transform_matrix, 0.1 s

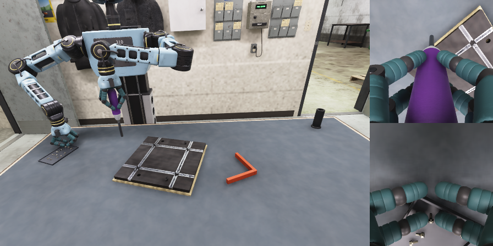R 315 -283 -3, -6 -1 -100, -20 98 0, 6, tips 19 -11 109, 19 11 109, -19 11 109, -19 -11 109. L 411 60 252, 0 0 -100, -54 84 0, 10, tips 19 13 129, 19 -13 129, -19 -11 129, -19 12 129. Base. Camera 1162 385 548, -89 -4 -46, -2 100 -5
right matrix: -0.978 -0.203 -0.055 0.315 -0.202 0.979 -0.012 -0.283 0.057 -0.001 -0.998 -0.003; gripper: 0.006; thumb: 0.019 -0.011 0.109; index: 0.019 0.011 0.109; middle: -0.019 0.011 0.109; ring: -0.019 -0.011 0.109
left matrix: -0.839 -0.545 -0.002 0.411 -0.545 0.839 -0.001 0.060 0.002 0.000 -1.000 0.252; gripper: 0.010; thumb: 0.019 0.013 0.129; index: 0.019 -0.013 0.129; middle: -0.019 -0.011 0.129; ring: -0.019 0.012 0.129
base: 0.000 0.000 0.000

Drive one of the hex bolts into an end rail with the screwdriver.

right matrix: -0.978 -0.201 -0.055 0.314 -0.201 0.980 -0.012 -0.283 0.056 -0.001 -0.998 -0.005; gripper: 0.005
left matrix: -0.839 -0.545 -0.001 0.411 -0.545 0.839 0.001 0.060 0.000 0.001 -1.000 0.253; gripper: 0.000; thumb: 0.018 0.003 0.124; index: 0.024 0.005 0.120; middle: -0.014 0.003 0.122; ring: -0.014 -0.002 0.122
